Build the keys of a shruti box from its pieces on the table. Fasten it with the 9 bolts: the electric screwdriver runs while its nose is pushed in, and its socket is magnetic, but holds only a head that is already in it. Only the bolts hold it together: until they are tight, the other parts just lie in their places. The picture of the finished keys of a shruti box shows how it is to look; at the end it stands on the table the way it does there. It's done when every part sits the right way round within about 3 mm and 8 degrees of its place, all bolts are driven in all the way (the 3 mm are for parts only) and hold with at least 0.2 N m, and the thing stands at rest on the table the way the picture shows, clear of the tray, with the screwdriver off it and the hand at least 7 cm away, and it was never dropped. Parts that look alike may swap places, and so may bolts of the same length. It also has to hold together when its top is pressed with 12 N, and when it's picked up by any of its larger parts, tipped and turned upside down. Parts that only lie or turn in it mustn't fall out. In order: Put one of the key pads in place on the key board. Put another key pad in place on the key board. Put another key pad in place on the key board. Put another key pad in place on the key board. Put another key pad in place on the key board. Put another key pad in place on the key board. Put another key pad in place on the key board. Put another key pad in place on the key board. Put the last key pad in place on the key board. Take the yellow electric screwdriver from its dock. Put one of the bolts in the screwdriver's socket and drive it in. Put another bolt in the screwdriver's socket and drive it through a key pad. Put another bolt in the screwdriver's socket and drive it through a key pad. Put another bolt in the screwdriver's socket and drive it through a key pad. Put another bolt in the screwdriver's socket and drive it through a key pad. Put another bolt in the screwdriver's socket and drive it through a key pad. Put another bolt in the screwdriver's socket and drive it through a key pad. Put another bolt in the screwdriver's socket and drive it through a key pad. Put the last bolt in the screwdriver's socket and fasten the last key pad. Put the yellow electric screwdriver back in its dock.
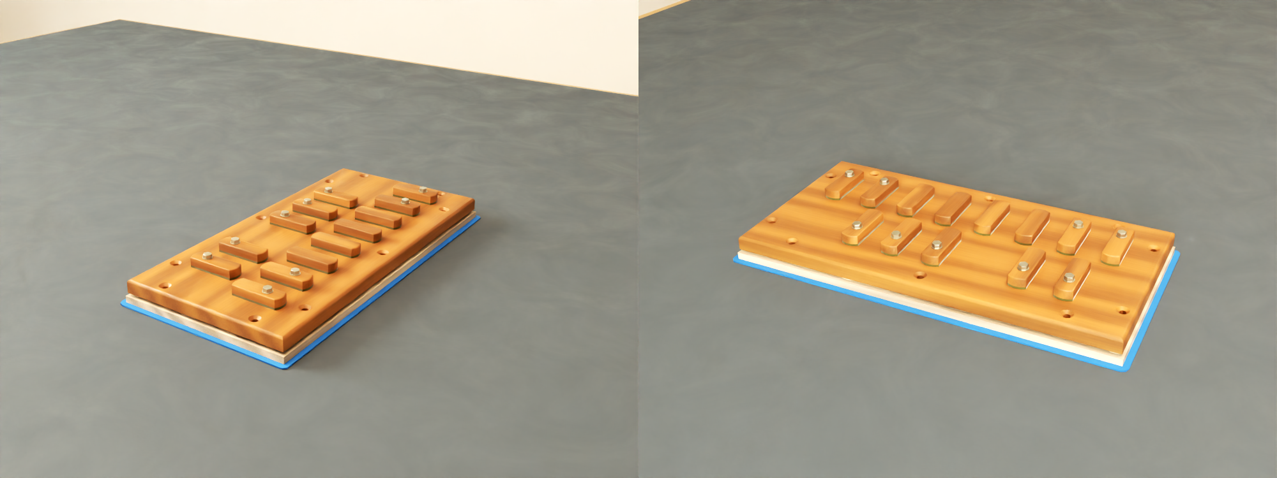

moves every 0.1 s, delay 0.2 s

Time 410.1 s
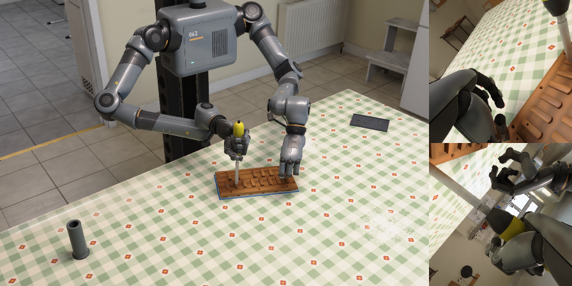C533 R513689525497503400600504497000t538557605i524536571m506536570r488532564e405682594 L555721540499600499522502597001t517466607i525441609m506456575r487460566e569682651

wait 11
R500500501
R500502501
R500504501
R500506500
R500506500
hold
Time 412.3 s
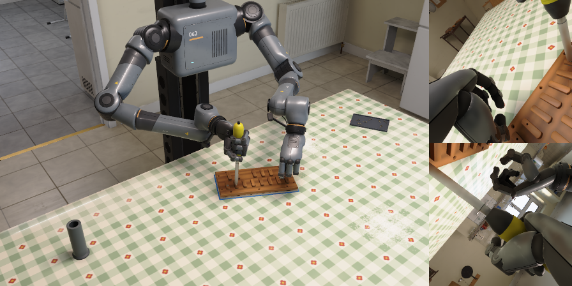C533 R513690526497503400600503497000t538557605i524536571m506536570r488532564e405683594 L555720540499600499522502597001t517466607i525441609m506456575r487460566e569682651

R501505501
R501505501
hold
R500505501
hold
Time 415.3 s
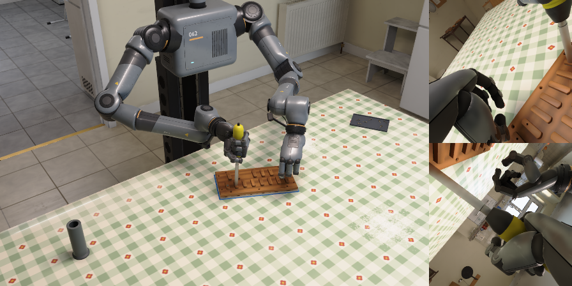C533 R513692525497503400600503497000t538557605i524536571m506535570r488532564e405683594 L555720540499600499522502597001t517466607i525441609m506456575r487460566e569682651

hold
hold
hold
hold
hold
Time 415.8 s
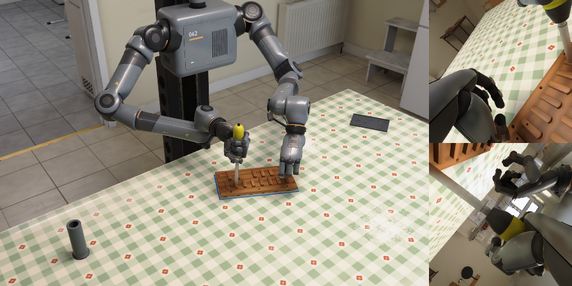C533 R513692525497503400600504497000t538557605i524536571m506536570r488532564e405683594 L555720540499600499522502597001t517466607i525441609m506456575r487460566e569682651

hold
hold
hold
Re528571567
hold
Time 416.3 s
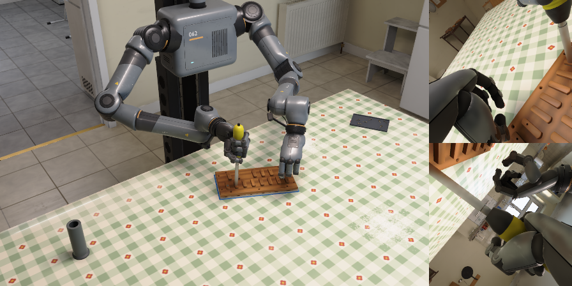C533 R513692525497503400600504497000t538557605i524536571m506536570r488532564e405683594 L555720540499600499522502597001t517466607i525441609m506456575r487460566e569682651

R494507499
hold
R500506500
hold
hold
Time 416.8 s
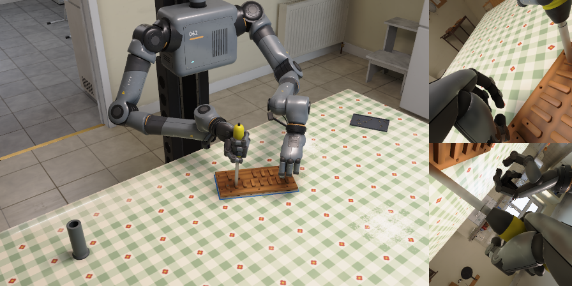C533 R513692525497503400600504497000t538557605i524536571m506535570r488532564e412700610 L555720540499600499522502597001t517466607i525441609m506456575r487460566e569682651

hold
hold
hold
Rm501510488
hold
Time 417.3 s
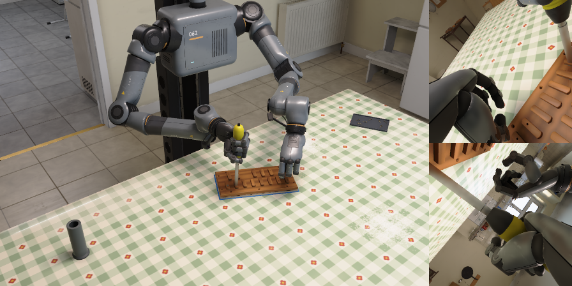C533 R513692525497504400600504497000t538557605i524536571m506535570r488532564e412701610 L555720540499600499522502597001t517466607i525441609m506456575r487460566e569682651

hold
hold
hold
hold
hold
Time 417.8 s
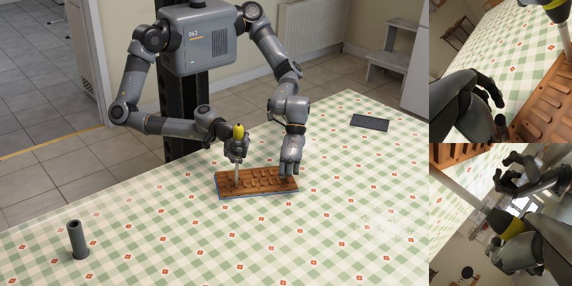C533 R513692525497504400600503497000t538557605i524536571m506536570r488532564e412701610 L555720540499600499522502597001t517466607i525441609m506456575r487460566e569682651

hold
hold
hold
hold
hold
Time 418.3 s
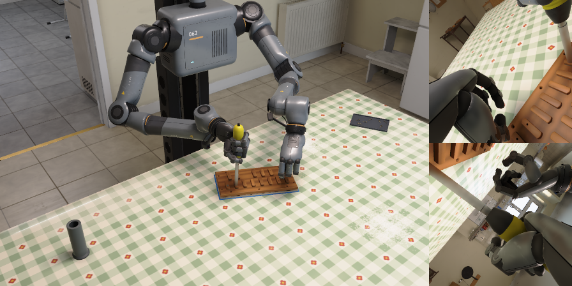C533 R513692525497504400600503497000t538557605i524536571m506536570r488532564e412701610 L555720540499600499522502597001t517466607i525441609m506456575r487460566e569682651

hold
hold
hold
hold
hold
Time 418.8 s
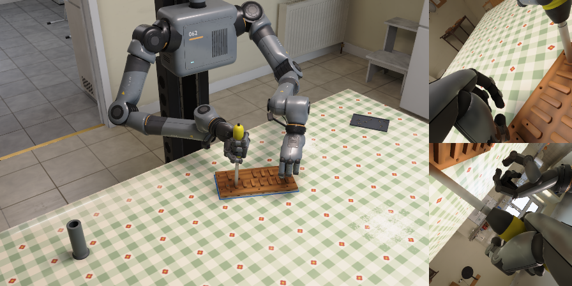C533 R513692525497504400600503497000t538557605i524536571m506536570r488532564e412701610 L555720540499600499522502597001t517466607i525441609m506456575r487460566e569682651

hold
hold
hold
hold
hold
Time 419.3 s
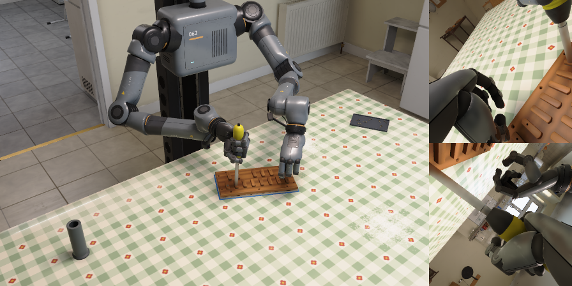C533 R513692525497504400600503497000t538557605i524536571m506536570r488532564e412701610 L555720540499600499522502597001t517466607i525441609m506456575r487460566e569682651

hold
R501504501 L503498501500498500500
R501501501 L510492503500491500500
R501495501m501510487 L518489507500483500500
R501486501 L525490511501476500500
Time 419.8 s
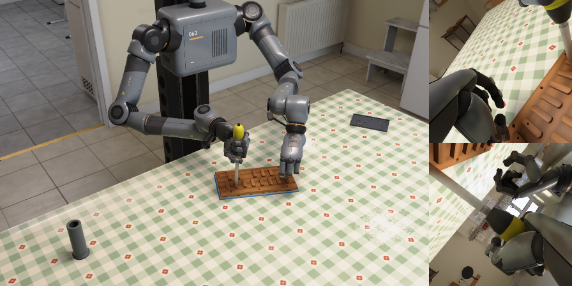C533 R513691525497504400600504497000t538557605i524536571m506536570r488532564e412700610 L557719541499600498517502599001t517466607i525441609m506456575r487460566e569682652

R501477501 L529493513501470500500
R500467501 L532493514500468500500
R500466501 L532494514500468500500
R500465501 L532494513501468500500
R501465501 L531494512501468500500
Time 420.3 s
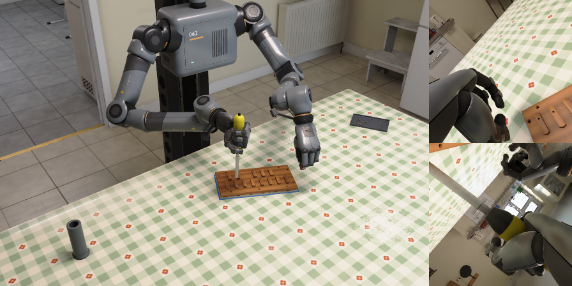C533 R513679525497503400600503497000t538557605i524536571m506536570r488532564e412696604 L572715548499600499464501593001t517466607i525441609m506456575r487460566e571686658

R503464502 L530494513501468500500e500498497
R506466504 L530494514501468500500i500501500
R510469508501499500500 L531495514501468500500
R514473511 L531496514501468500500
R517477513500498499500 L531495514501467500500
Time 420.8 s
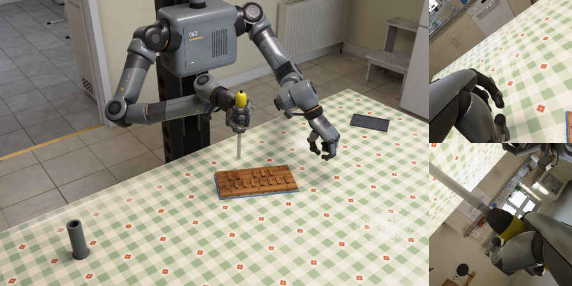C533 R516661527498503400600504498000t538557605i524536571m506536570r488532564e415690595 L588712556498600499418499557001t517466607i525441609m506456575r487460566e570686656

R520482514 L531494514501467500500
R522487515501498500500 L532495515501468500500
R523490515501498500500 L532496517501468500500t500499500
R523492515501498500500 L533498521501468500500
R522493515501497500500 L533499526500469500500
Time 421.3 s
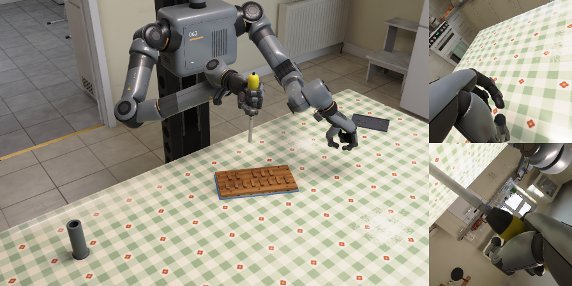C533 R527653534501503400600503501000t538557605i524536571m506536570r488532564e426688590 L604709563498600499400498500001t517466607i525442609m506456575r487460566e568681650

R522493515 L533501533500470500500
R522494516500498500500 L532503539500472500500e511499508
R522494516500497500500 L530505543501476500500
R523494515501497499500 L527507545501481500500
R523494515501498499500 L523509545500485500500e499521517
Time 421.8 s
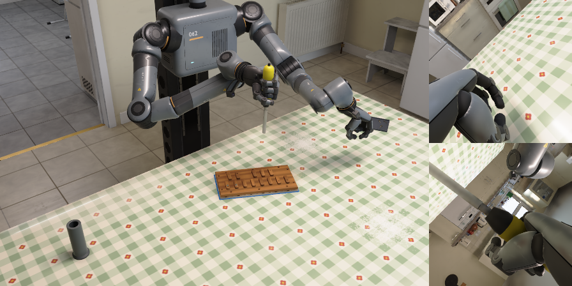C533 R539649542505503400600503505000t538557605i524536571m506536570r488532564e437687588 L621710581498600498414497449000t518465607i525442609m506456575r487460566e572679652

R522494515501498500500 L520510546500488500500e487526514
R522494516501497500500 L518513548501489500500e484525514
R521493515 L517513549501490500500e488522517
R521494516501498500500 L517512550501491500500e493519519
R522494516501497500500 L518511550501491500500
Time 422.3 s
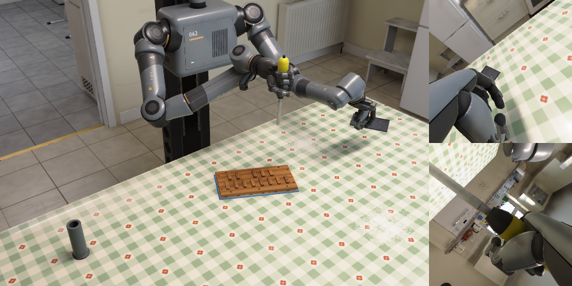C533 R552647550509504400600503509000t538557605i524536571m506536570r488532564e449686587 L632716606498600497429497430000t518465607i525442609m506456575r487460566e568691661

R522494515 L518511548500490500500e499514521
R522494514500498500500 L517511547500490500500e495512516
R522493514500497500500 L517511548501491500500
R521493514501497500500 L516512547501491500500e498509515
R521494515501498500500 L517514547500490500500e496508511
